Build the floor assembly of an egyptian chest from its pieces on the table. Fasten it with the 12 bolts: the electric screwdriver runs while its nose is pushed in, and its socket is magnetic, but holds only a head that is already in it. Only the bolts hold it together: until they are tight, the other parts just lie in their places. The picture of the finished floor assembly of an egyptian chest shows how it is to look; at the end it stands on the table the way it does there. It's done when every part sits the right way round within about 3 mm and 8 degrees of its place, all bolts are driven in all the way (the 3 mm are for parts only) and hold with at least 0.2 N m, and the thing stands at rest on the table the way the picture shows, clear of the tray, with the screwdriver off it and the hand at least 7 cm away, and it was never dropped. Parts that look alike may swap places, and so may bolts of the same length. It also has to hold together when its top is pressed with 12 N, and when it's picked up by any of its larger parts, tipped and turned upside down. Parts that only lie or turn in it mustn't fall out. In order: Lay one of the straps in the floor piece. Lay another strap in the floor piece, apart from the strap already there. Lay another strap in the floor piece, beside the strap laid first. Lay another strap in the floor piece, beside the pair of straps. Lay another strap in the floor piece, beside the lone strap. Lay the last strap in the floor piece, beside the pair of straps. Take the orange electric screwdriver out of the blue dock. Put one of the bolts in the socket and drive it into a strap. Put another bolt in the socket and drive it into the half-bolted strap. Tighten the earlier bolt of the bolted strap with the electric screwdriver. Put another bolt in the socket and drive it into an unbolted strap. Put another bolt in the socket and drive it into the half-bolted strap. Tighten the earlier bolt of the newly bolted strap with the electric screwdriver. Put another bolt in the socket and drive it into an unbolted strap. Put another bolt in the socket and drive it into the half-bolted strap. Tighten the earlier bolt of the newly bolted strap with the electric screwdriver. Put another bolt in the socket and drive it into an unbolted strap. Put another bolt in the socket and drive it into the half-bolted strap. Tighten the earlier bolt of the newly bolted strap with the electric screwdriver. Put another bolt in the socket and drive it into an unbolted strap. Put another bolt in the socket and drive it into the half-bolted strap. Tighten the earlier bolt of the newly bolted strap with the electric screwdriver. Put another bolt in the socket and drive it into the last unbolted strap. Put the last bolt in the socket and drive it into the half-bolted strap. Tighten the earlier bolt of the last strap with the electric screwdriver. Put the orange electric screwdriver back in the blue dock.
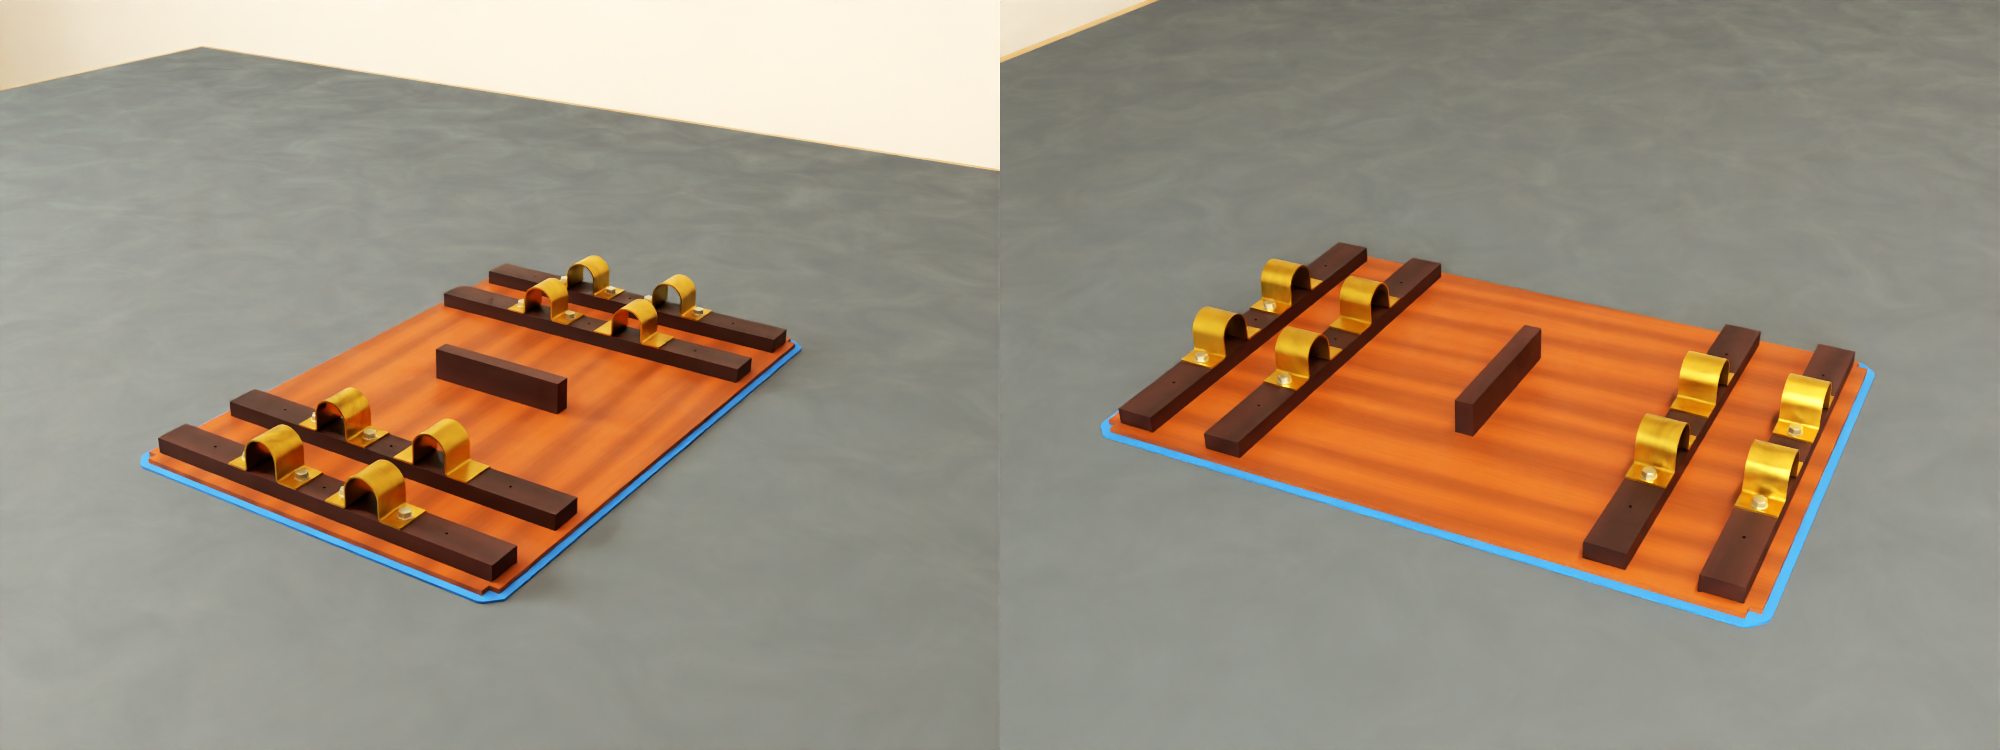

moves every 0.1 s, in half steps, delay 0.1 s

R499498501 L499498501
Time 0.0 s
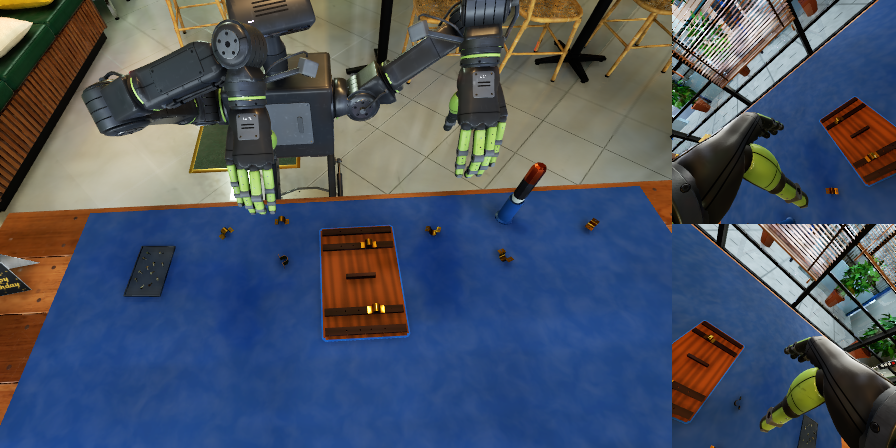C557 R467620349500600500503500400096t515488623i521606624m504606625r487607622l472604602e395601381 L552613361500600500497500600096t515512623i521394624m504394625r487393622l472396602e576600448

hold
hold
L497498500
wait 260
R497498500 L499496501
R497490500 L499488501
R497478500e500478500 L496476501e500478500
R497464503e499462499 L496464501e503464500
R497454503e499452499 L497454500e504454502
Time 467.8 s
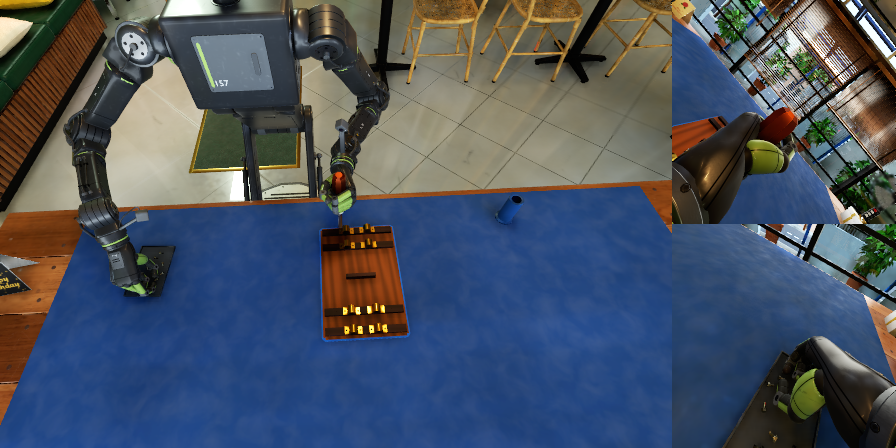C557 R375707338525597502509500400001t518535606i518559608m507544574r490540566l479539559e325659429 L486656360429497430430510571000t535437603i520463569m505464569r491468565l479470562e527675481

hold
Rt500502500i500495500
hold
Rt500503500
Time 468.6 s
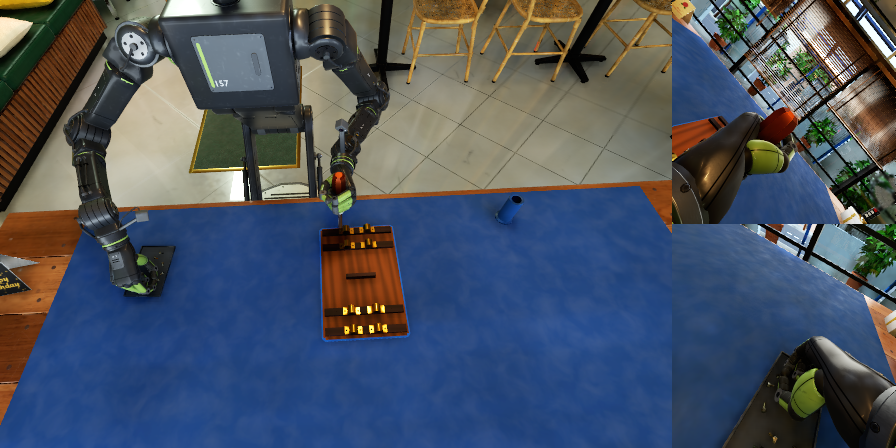C557 R375707338525597502509500400000t518539606i519552607m507544573r490540566l479539559e325659429 L486656360429497430430510571000t535437603i520463569m505464569r491468565l478470562e527675481

Rl500500498
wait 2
Lr499489487
hold
Re513518507 Le506498500
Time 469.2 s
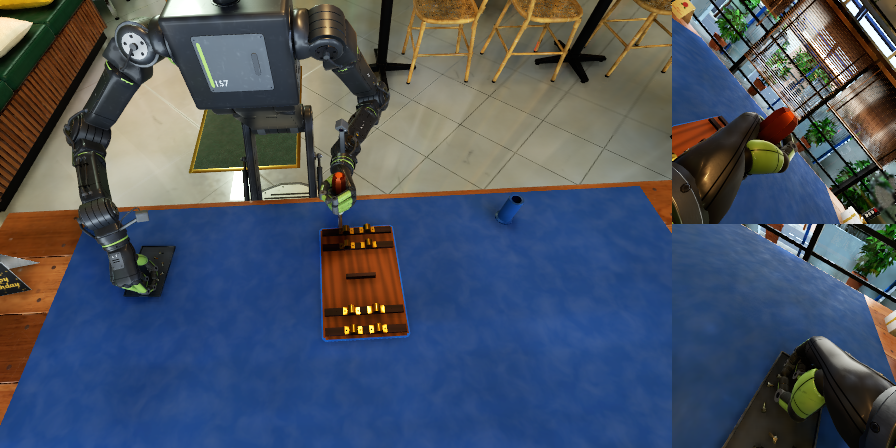C557 R375707338525597502509500400000t518539605i519552607m507544571r490540563l479539557e325659429 L486656360429497430430510571000t535437603i520463569m506464569r491468565l478470562e527675481

Ll500489484e506498500
Le507496499
Le507496499
Le506498500
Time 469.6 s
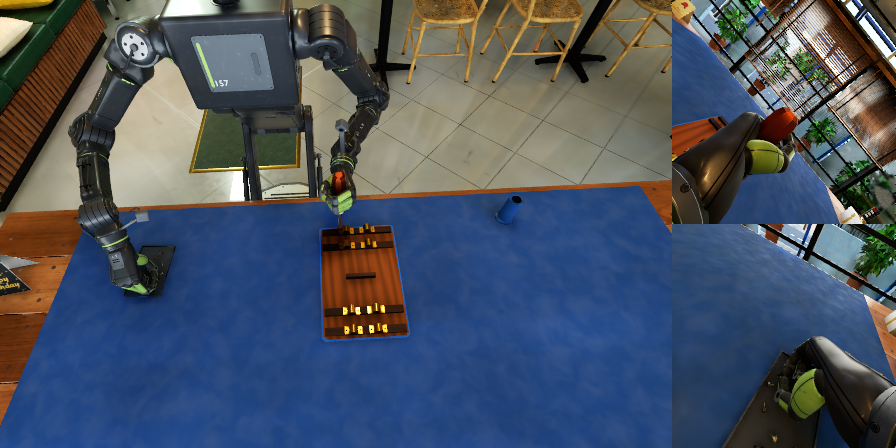C557 R375707338525597503509500400000t518539605i519552607m507544571r490540563l479539557e327661429 L486656360429497430430510571000t535437603i520463569m506464569r491468565l479470562e527675481

Le504498499
Le507498499
hold
hold
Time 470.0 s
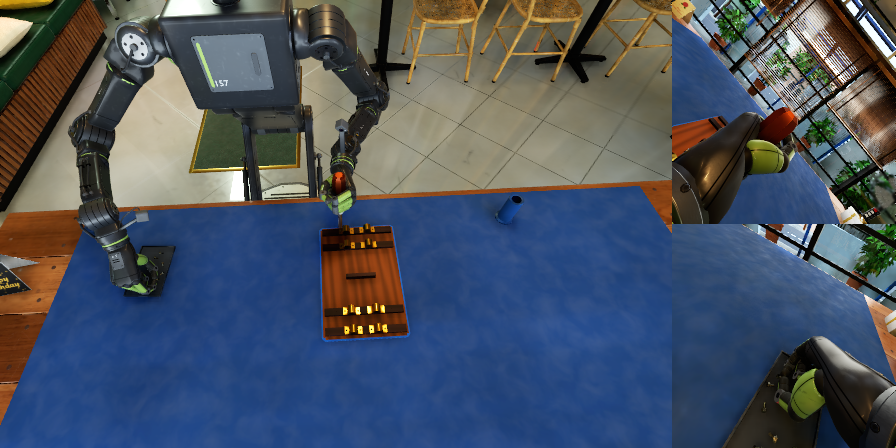C557 R375707338525597503509500400000t518539605i519552607m507544571r490540563l479539557e327661429 L486657360429497430430509571000t535437603i520463569m506464569r491468565l479470562e527675481

Rt500498500i500502500
Rt500496500i500504500
Rt500496501
Rt500497501i499503501
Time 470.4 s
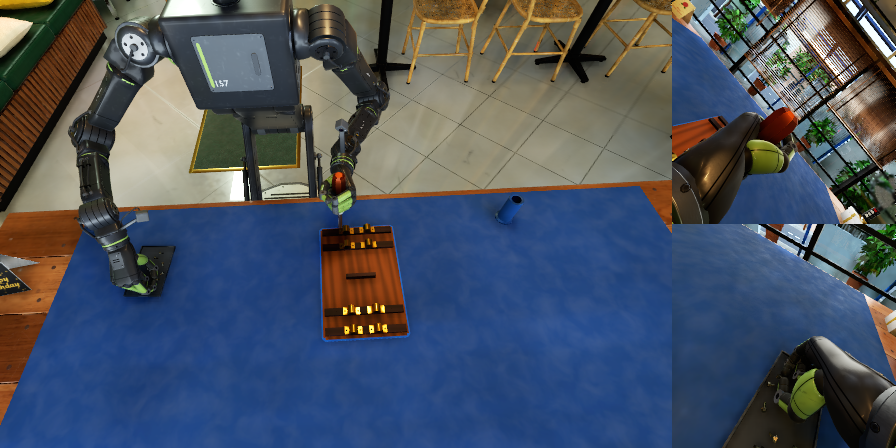C557 R375707338525597503509500400000t518537605i519554606m507544571r490540563l479539557e327661429 L486656360429497430430510571000t535437603i520463569m506464569r491468565l479470562e527675481

Rt500498501i499502501
R503500500t500497501i499502501
hold
R503500500500498500500
R503500500t499503501i500497501m500500504r500500503l500500503
R503500500
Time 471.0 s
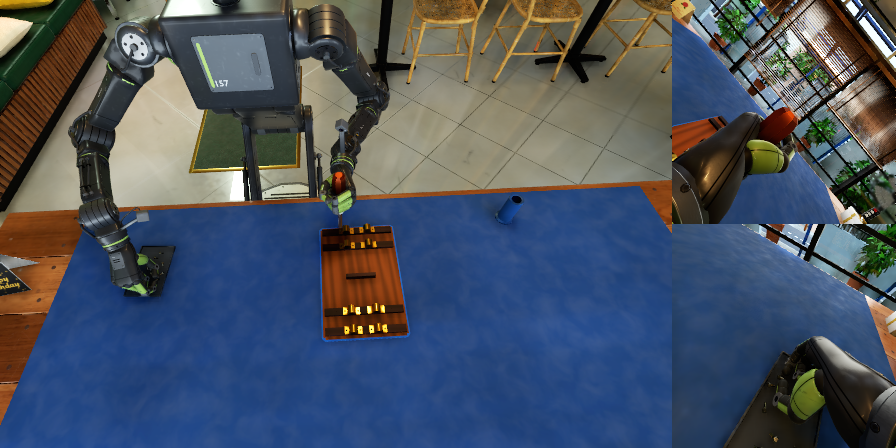C557 R375707338525597503510500401001t518534605i519556607m507544571r490540563l479539557e327661429 L486656360429497430430510571000t535437603i520463569m506464569r491468565l479470562e527675481

Rt500504501i501496501
Rt500503500i500497500 Ll499490485
Rt500503500
Rt500503500
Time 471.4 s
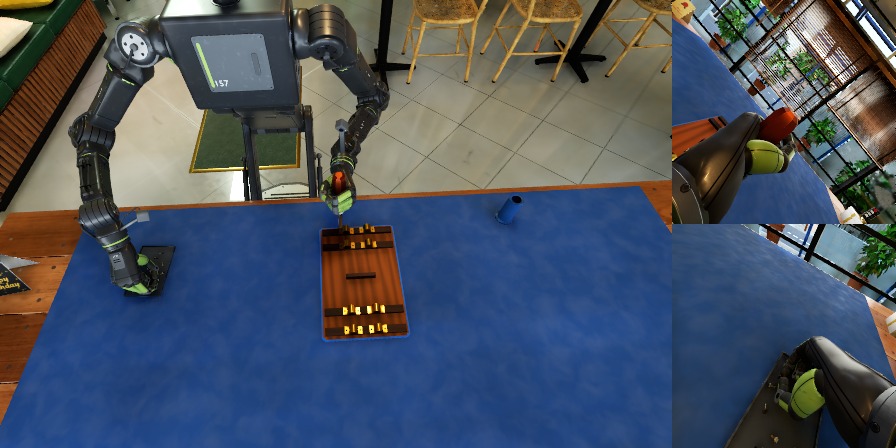C557 R375707338525597503510500401000t517538606i519552608m507544574r490540566l478539559e327661429 L486656360429497430430510571000t535437603i520463569m506464569r491468565l478470563e527675481

Rt500500499i500498499m500500499
Rm500500498r500500499l501500499
Rm500500497r500500498l501500498
R501502501 Li501490488
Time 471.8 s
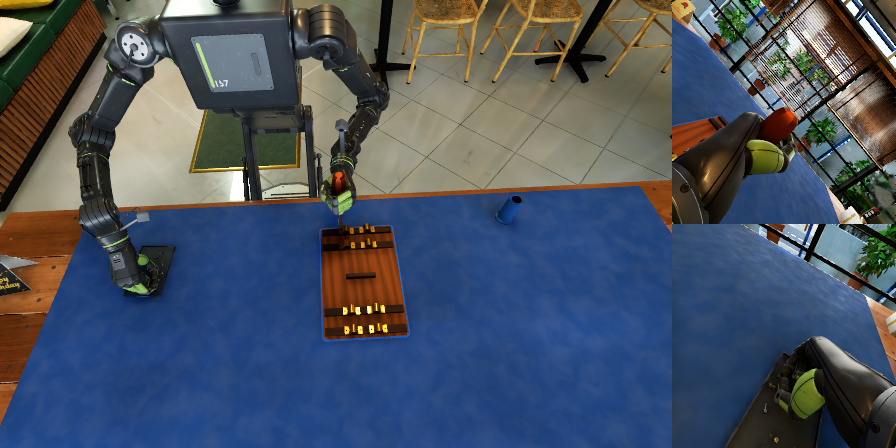C557 R375707338525597503510500401000t517538605i519551607m507544572r490540565l479539558e327661429 L486656360429497430430509571000t535437603i520463569m506464569r491468565l478470563e527675481

Rt500501500i500499500m500500498r500501498l500500498 Ll499490484
hold
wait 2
Ll500489484
Re507510504 Le506498500
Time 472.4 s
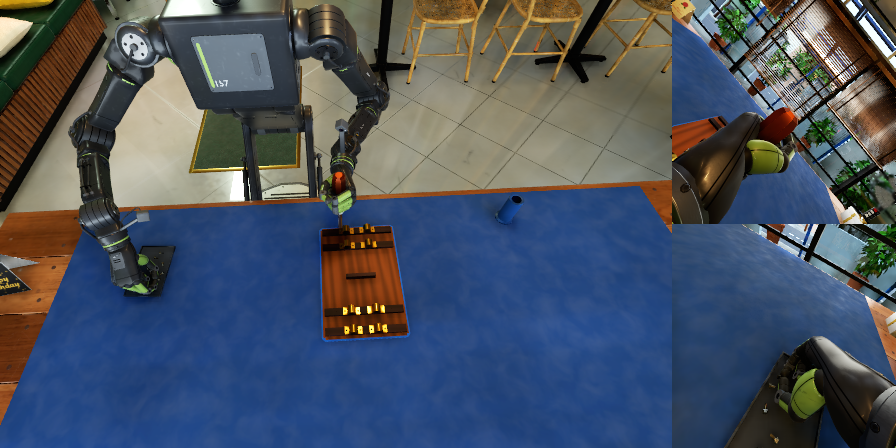C557 R375707338525597503510500401000t517538606i519551607m507544571r490541563l479539557e327661429 L486656360429497430430510571000t535437603i520463569m506464569r491468565l478470562e527675481

Le506498500
Le507496499
Le507496499
Lm499490488e506498500
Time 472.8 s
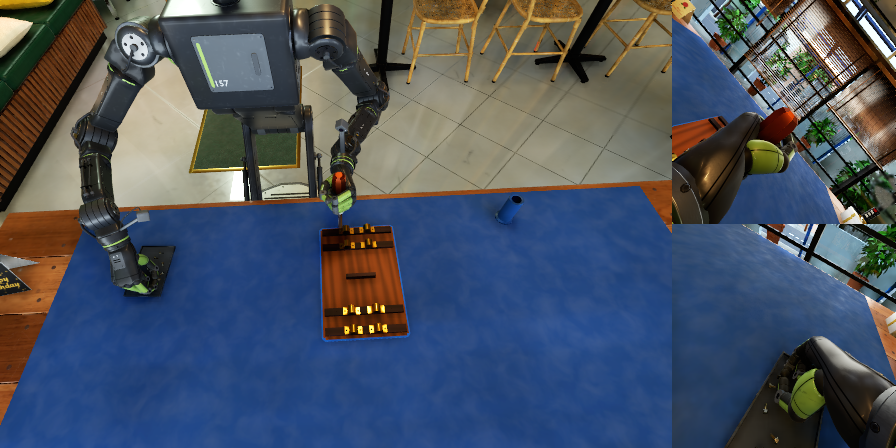C557 R375707338525597503510500401000t517538606i519551607m507544571r490541563l479539557e328662429 L486656360429497430430510571000t535437603i520463569m506464569r491468565l478470563e527675481

Le506498500
Le507498499
Le507498499
R500500500 Le507498499
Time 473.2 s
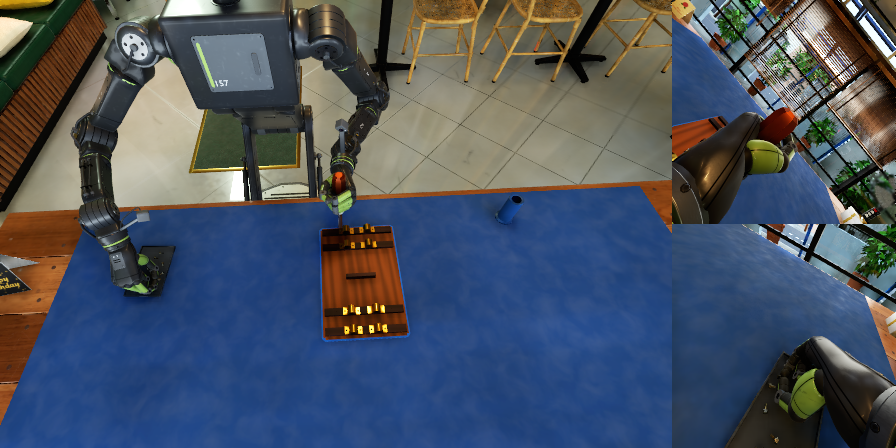C557 R375707338525597503510500401000t517538606i519551607m507544571r490541563l479539557e328662429 L486657360429497430430509571000t535437603i520463569m505464569r491468565l478470562e527675481

R500498500 Le507498499
Le507498499
R501496501 Le506496500
Le506496500
R500496500 Lm500490488e506498500
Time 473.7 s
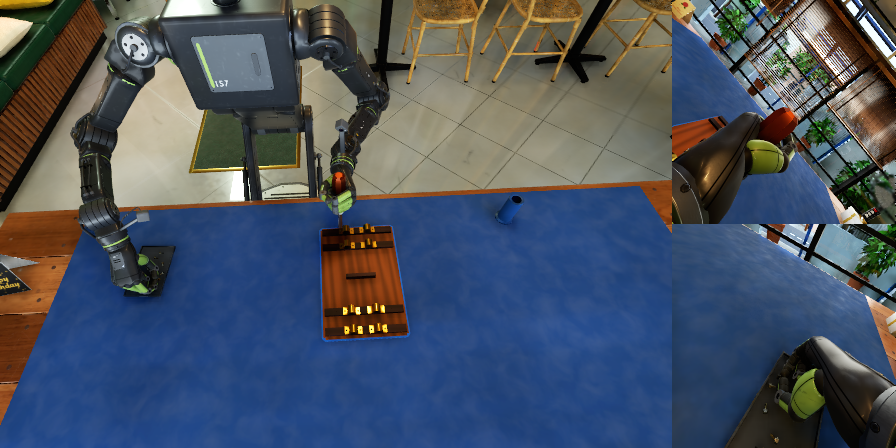C557 R376707338525597503510500401000t517538606i519551608m507544571r490541563l479539557e328662429 L486656360429497430430510571000t535437603i520463569m505464569r491468565l478470562e527675481

Le507498499
Le507498499
Le507498499
Li502490489e504498499
Le506496500
Rt501502499i501498498 Le507496499
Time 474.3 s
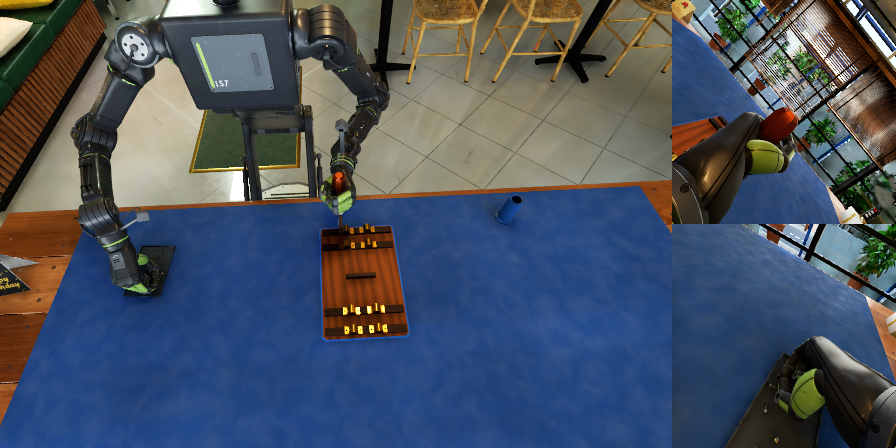C557 R376707338525597503510500401000t517538606i519551608m507544571r490541563l479539557e328662429 L486656360429497430430509571000t535437603i520463569m505464569r491468565l478470562e527675481

R501494501t501504499i501496498m500500498r500500498l500501498 Li501490489e507498499
R501490501m500500497r500500497 Lm500490489e507498499
R500482500t500504498m500500497l500500498 Le506498500
R500478500m500500497r500500497l500501498 Le506498500
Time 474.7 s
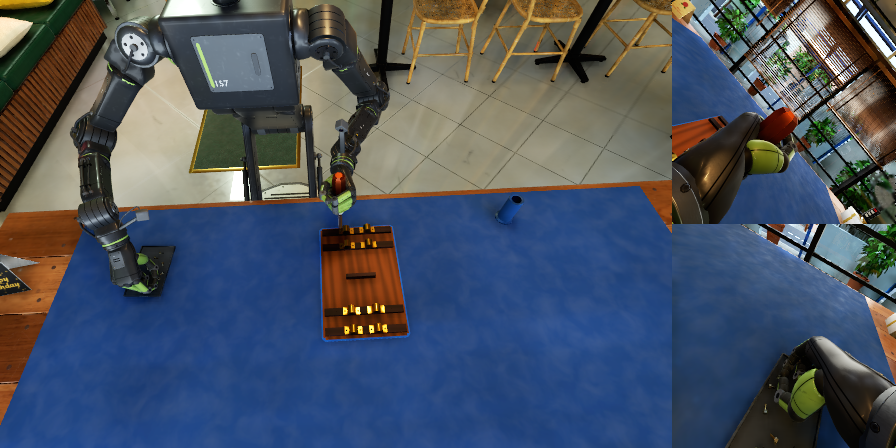C557 R376706338525597503510500401000t518538606i520551608m507544569r490541561l479540555e328662429 L486657360429497430430509571000t535437603i520463569m505464569r491468565l478470563e527675481

R500482500m500500497l500501498 Le507498499
R500488503r499501498l500501498 Le507498499
Rm500501498r499501498 Le507498499
R500496500 Le506498500
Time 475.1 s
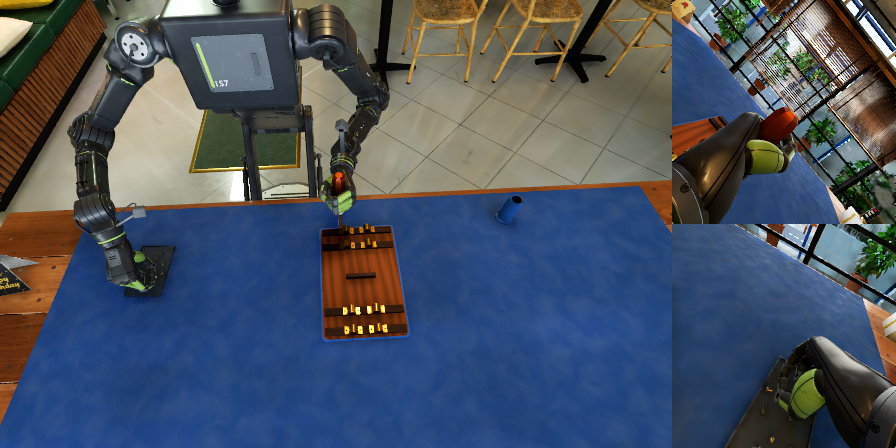C557 R375702338525597503510500401000t518538606i520551608m507544565r490541558l478541553e327661429 L486657360429497430430509571000t535437603i520463569m505464569r491468565l478470563e527675481

Rr500501499l500500499 Le506496500
Ll499490483e506496500
Le507498499
Le507498499
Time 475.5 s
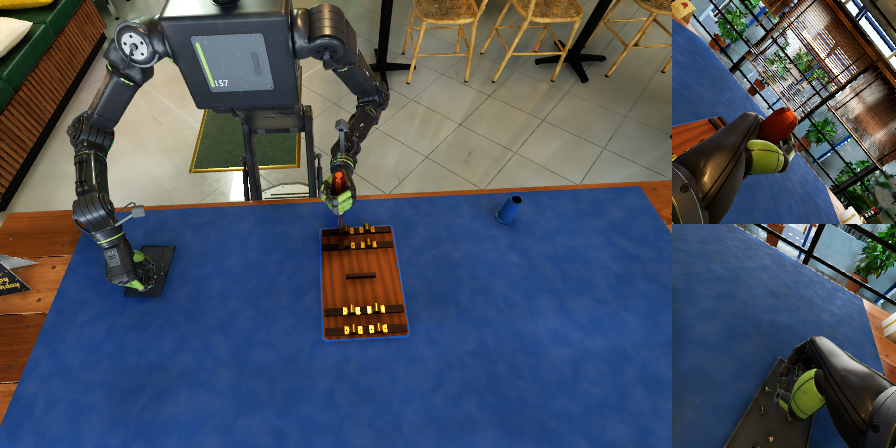C557 R375702338525597503510500401000t518538606i520551608m507545564r490542557l478541551e327661429 L486656360429497430430510571000t535437603i520463569m505464569r491468565l478470562e527675481

Le507498499
Le507498499
Le506498500
Le506498500
Le506498500
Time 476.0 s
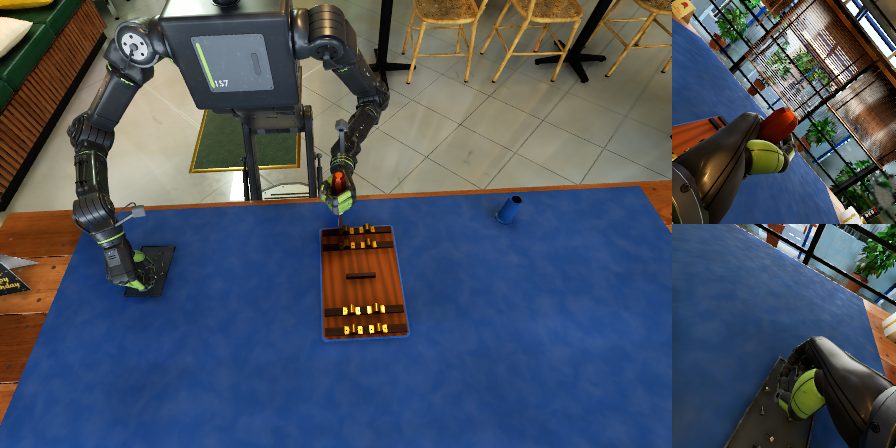C557 R375702338525597503510500401000t518538606i520551608m507545564r490543557l478541551e327661429 L486656360429497430430510571000t535437603i520463569m505464569r491468565l478470562e527675481

Le507498499
Le507496499
Le507496499
R501498501 Le507498499
R510494502500500494500 L501492501e513496496
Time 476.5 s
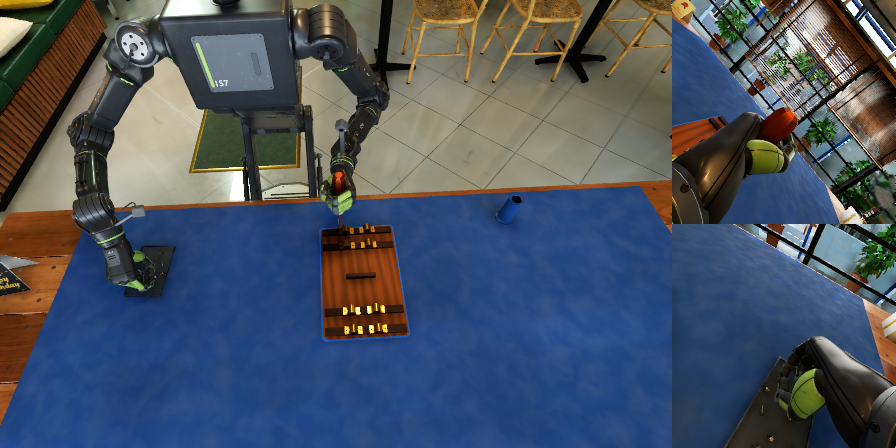C557 R375702338525597503510500401000t518538606i520551608m507545564r490543557l478541551e327661429 L486656360429497430430510571000t535437603i520463569m505464569r491468565l478470562e527675481

R523488501502500484500t501504498 L500484500l500489484e521492491
R541478500504500472500 L500474492e532490475
R557472499504500460500 L503466480e543488459
R572466495504500449500 L507458463e553486436
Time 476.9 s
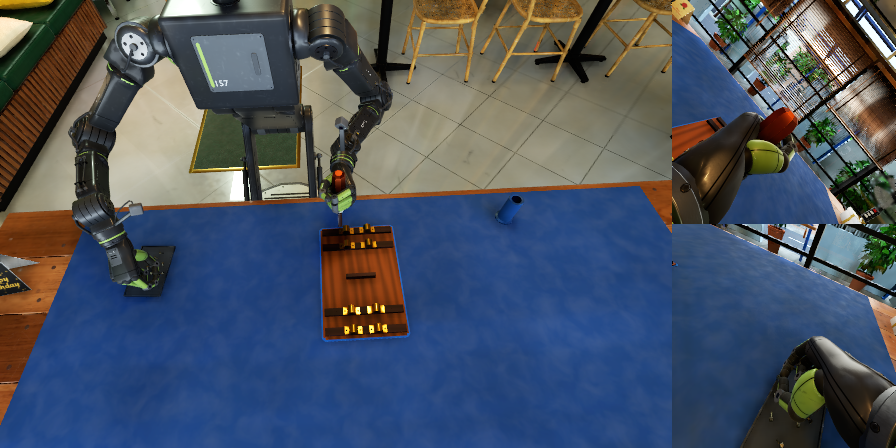C557 R381699338536593504510501401000t518538606i520551608m507545564r490543557l478541551e328662428 L486654360429497430430510571000t535437603i520463569m505464569r491468565l478470562e530674479

R584462495506500442500 L510454446e556484417
R589460495506500439500 L512452428500500500500e551482399
R592464495506500439500 L512454417e542478394
R591466497506500439500 L509452414500500500500e531476393
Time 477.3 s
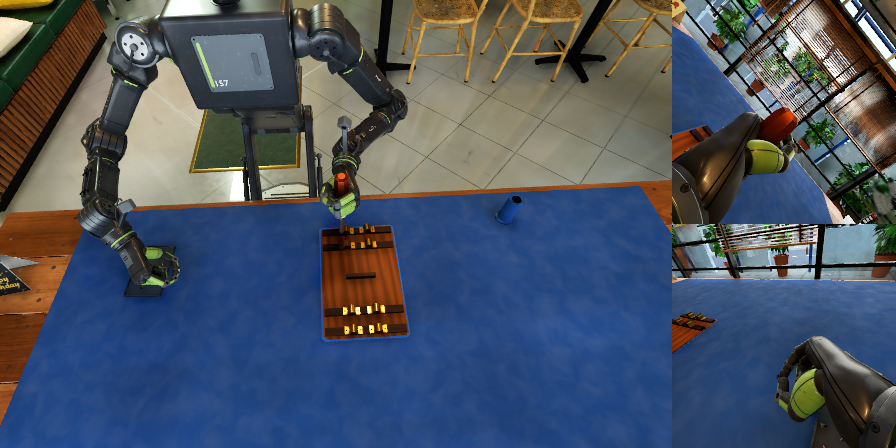C557 R402690337574567508511500401000t518538606i520551608m507545564r490543557l478541551e338670427 L488643346428496430430509571000t535437603i520463569m505464569r491468565l478470562e542671456

R592466498507500438500 L506450414500502500500e522472396
R592466498507500438500 L501448417e514470398
R592468498506500439500 L496446418e505468401
R582472499504500446500 L489444419500500500500e497466404
